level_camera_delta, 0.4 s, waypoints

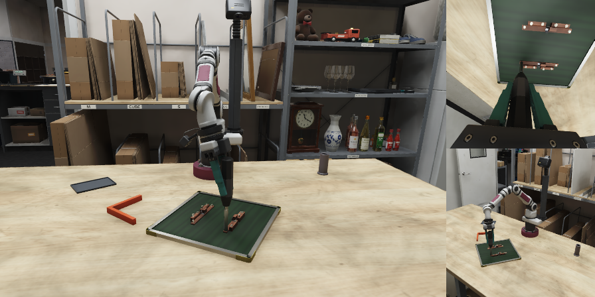R 13 313 761, 28 95 -13, 43 0 90, 33. Camera 1212, 0 25 97, 100 -2 0

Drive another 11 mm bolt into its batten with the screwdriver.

R480498509493500484469
